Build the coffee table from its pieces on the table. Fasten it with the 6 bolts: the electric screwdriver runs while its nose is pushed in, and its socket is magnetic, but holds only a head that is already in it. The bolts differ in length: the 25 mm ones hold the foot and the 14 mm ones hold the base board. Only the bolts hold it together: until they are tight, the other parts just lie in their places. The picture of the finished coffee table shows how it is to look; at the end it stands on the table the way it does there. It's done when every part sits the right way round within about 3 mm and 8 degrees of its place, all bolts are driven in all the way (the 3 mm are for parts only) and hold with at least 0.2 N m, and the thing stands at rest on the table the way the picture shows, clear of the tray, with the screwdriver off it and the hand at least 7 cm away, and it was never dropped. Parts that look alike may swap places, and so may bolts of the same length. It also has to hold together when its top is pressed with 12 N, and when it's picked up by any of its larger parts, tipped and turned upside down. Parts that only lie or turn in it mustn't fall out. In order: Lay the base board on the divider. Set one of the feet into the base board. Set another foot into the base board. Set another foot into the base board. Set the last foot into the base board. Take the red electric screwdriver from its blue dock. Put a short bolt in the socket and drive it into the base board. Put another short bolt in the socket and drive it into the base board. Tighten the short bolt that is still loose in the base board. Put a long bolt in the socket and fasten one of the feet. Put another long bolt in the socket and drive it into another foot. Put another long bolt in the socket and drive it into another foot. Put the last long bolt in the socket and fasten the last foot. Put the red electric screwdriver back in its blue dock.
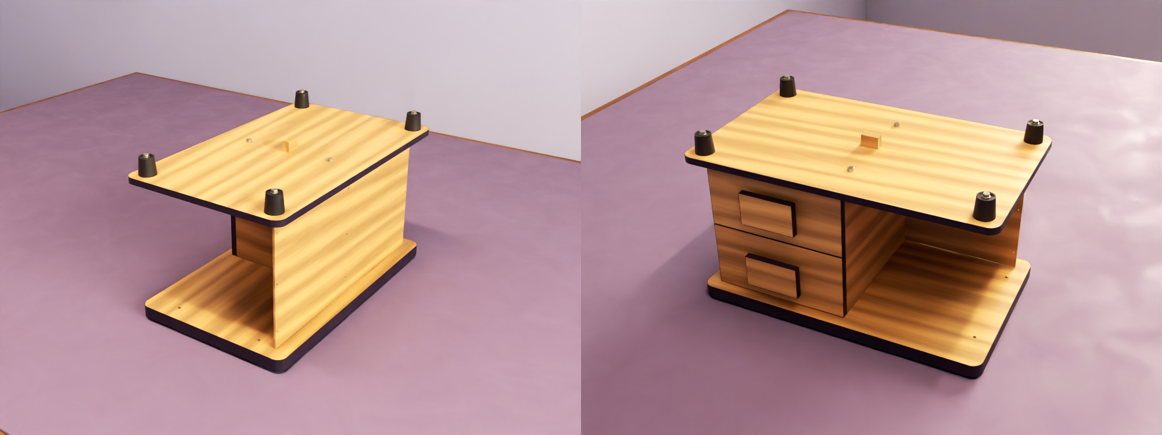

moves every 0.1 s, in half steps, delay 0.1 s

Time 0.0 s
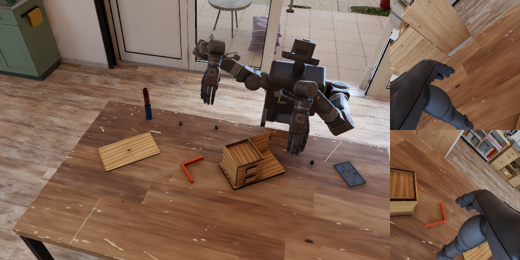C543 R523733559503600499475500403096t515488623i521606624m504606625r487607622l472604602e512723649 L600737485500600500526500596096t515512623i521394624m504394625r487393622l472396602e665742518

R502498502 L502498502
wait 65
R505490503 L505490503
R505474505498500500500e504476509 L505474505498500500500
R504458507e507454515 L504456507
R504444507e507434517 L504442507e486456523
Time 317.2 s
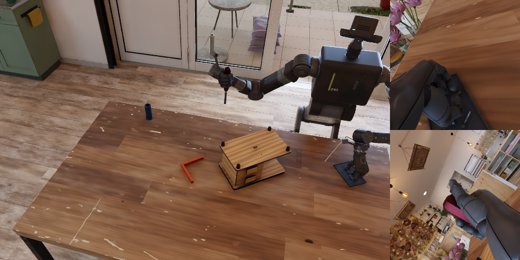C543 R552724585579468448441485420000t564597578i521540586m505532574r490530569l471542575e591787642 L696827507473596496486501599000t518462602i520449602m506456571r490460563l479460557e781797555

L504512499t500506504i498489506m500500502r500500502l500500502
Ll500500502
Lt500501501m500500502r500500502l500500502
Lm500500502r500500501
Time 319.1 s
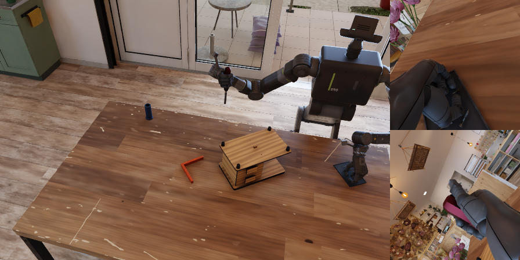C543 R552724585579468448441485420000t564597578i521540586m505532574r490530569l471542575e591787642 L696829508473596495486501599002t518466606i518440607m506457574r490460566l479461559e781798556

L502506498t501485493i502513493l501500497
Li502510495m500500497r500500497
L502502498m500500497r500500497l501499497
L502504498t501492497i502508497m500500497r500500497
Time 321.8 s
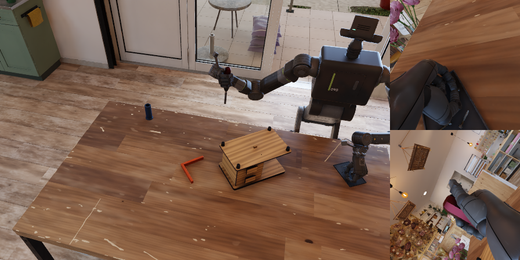C543 R552724584579468448441485420000t564597578i521540586m505532574r490530569l472542575e591787642 L694829507471596496488500599000t518459605i520446606m506455563r490457556l478458551e769807574

hold
L505504497
L505498497
L504492497
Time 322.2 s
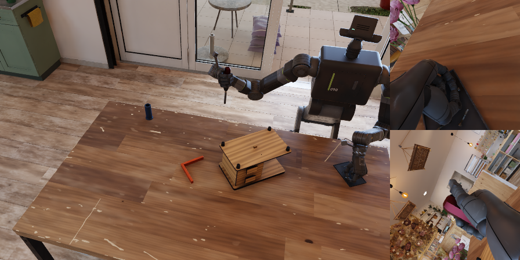C543 R552724585579468448441485420000t564597578i521540586m505532574r490530569l472542575e591787642 L696829508473596496486500599000t518458605i520446606m506455563r490457556l478458551e767808578

L500484500
L500480500i502512493
L500480498
L501484496
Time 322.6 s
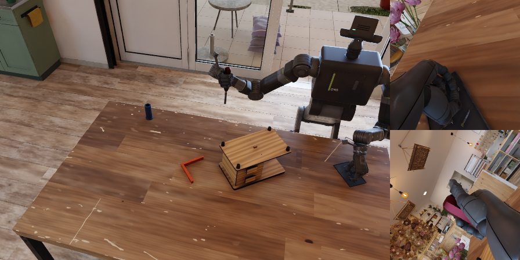C543 R552724585579468448441485420000t564597578i521540586m505532574r490530569l472542575e591787642 L696825508473596496486500599000t518459605i519446607m506455563r490457556l478458551e766808577

L501490496
hold
hold
hold
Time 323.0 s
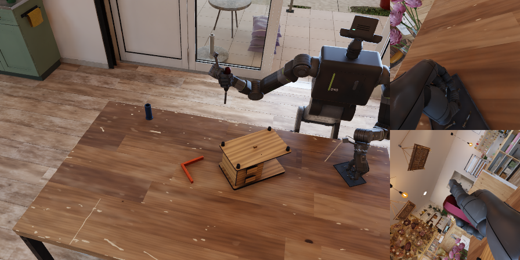C543 R552724585579468448441485420000t564597578i521540586m505532574r490530569l472542575e591787642 L696824508473596496486500599000t518459605i519446607m506455563r490457556l478458551e766808577

Li503511492
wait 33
R504494489 L502492500
R508488478 L502480500
R514476456 L508472490498502511500
R522462436 L516468478496506523500
R535452422500498502500m500501493 L520474469496510533500
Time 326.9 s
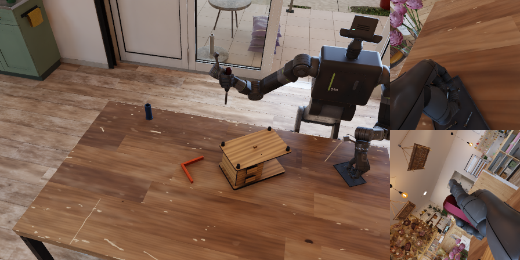C543 R553721579579468448441485420000t564597578i521540586m505532574r490530569l472542575e590786639 L697820507468595495487501599000t518459605i519446607m506455563r490457556l478458551e768808576

R545446418 L522480467497510535500
R551444416500498500500i500498495 L522486465497510537500
R553442418502496500500 L518486466497510537500e556482503
R557446419502496500500 L513486465497510537500
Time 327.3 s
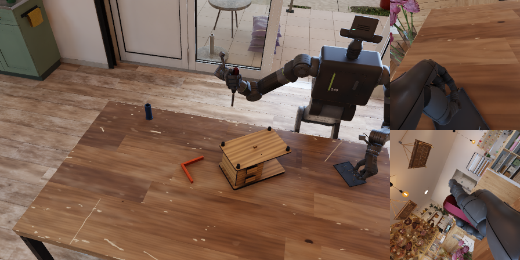C543 R563710562580468450443485419000t564597578i521539585m506532574r490530569l472542575e585783635 L700816500445583497494500600000t518459605i519446607m506455563r490457556l478458551e779804577

R563448418 L511486465497510537500
R568454419500498500500e471468487 L507486464499510537500
R571458418500496500500m499500493 L505486464499510537500i503512492
R574466420502496500500 L501484463500510539500
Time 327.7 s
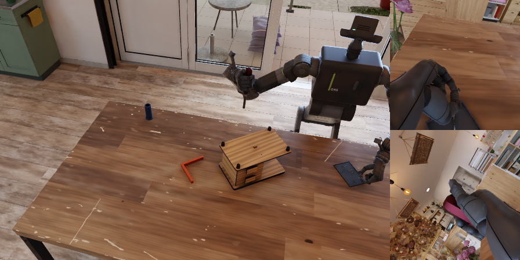C543 R577700544582468453446485417000t565597578i521539585m506532574r490530569l472542575e578777631 L701811492423564502503501600000t518459605i519446607m506455563r490457556l478458551e787800574

R576470422502496502500 L499486464502510538500
R575478424500496502500i500498495r499501495 L493484463502510538500
R577488426500496500500e469452480 L487484464503510538500
R579500425500496500500 L480482463503510536500
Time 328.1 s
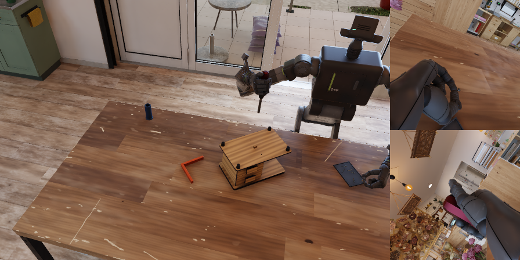C543 R591696530584468456450485415000t565597578i521539585m505531573r489530568l472542575e572768626 L699808486410543508509501600000t518459605i519446607m506455563r490457556l478458551e792796567

R582508429502496500500 L474482462505510536500
R586516430502496500500 L462480461505510538500
R585522434500496502500r500501495 L453478460505510538500
R576526442500496502500 L446476464504508532500
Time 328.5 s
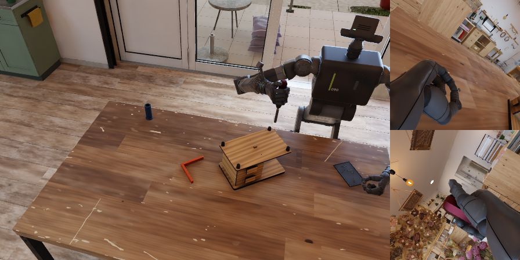C543 R608698515586468459453485413000t565597578i521539585m505531573r489530568l472542575e567759618 L692803478403518516516501599000t518459605i519446607m506455563r490457556l478458551e780800560

R562526451i500498495 L443476471503506526500
R553524459502498500500 L442478475504506522500
R548522466500496502500e482440473 L447480480504506518500
R543522471500498502500e485440474 L454482483503504514500
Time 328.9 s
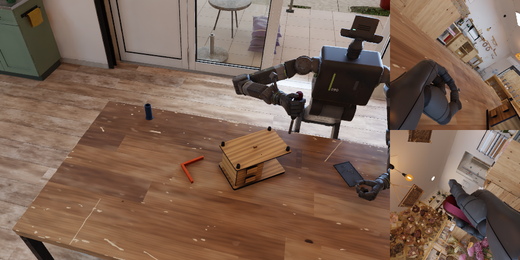C543 R621704505587467462456486412000t565597578i521538585m505531573r489530568l472542575e564751610 L680798472402499521521501598000t518459605i519446607m506455563r490457556l478458551e765802554

R536520475 L458486486502502512500
R536518475502500502500 L457482488502502510500
R545528469502496502500 L447486488502502510500
R559538458500496502500 L427482482502502510500
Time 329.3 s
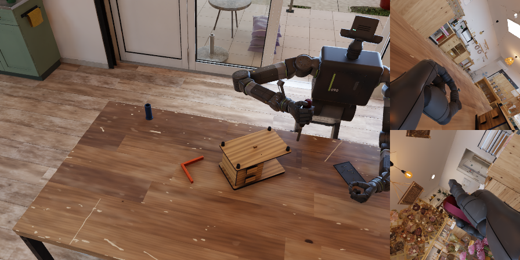C543 R629709499587468463457486411000t565597578i521538585m505531573r489530568l472542575e564746603 L670795469403491523523501597000t518459605i519446607m506455563r490457556l478458551e754801550

R571550449500496502500 L411480481502502510500
R573558449500496502500 L409478481502502508500
R570562451500496502500 L424480487501502506500
R572564453500494502500e544554436 L447482492
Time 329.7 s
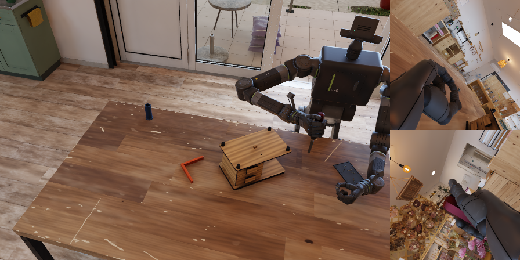C543 R642720488588468466460485410000t565597578i521538585m505531573r489530568l472542575e570754588 L652791465405484525525502597000t518459605i519446607m506455563r490457556l478458551e738797544

R568562454m500501493 L473488497
R565562458500496502500 L492494500
R555552467i500498495e544540463
R536536478502498502500
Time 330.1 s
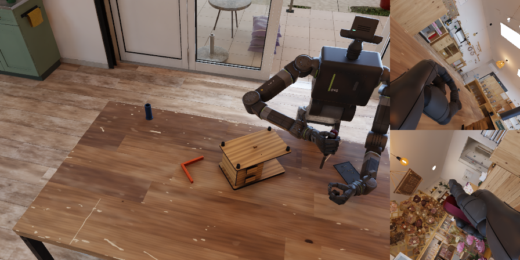C543 R656734479590468469463485408000t565597578i521538585m505531573r489530568l472542575e580765578 L646789464405483525525502597000t518459605i519446607m506455563r490457556l478458551e735796543

R522518487
R509506496
L500498502500500502500
hold
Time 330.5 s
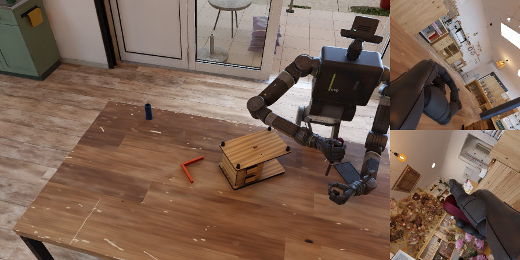C543 R660738476590468470464486408000t565597578i521538584m505531573r489530568l472542575e582766576 L646789464405483525525502597000t518459605i519446607m506455563r490457556l478458551e735796543

hold
Ri500498495
hold
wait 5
R502498502498500500500
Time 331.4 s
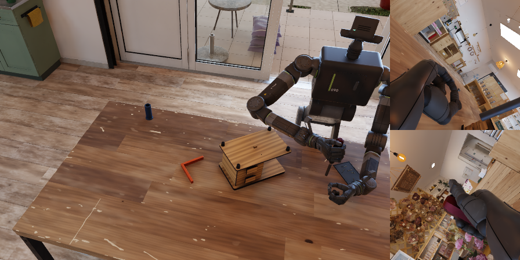C543 R660738476590468470464486408000t565597578i521538584m505531573r489530568l472542575e582766576 L646789464405483525525502597000t518459605i519446607m506455563r490457556l478458551e735796543

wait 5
R502496502
hold
hold
hold
Lt502489493
hold
hold
hold
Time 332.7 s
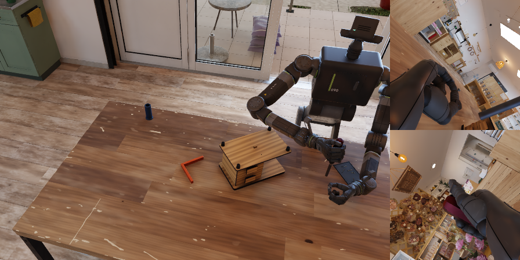C543 R660738476590468470464485408000t565597578i521538584m505531573r489530568l472542575e582766576 L646789464405483525525502597000t518459605i519446607m506455563r490457556l478458551e735796543

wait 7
L503496504
L504496509
L504498518
L502496532498500500500e518516519
L502496542496500499500i503512491
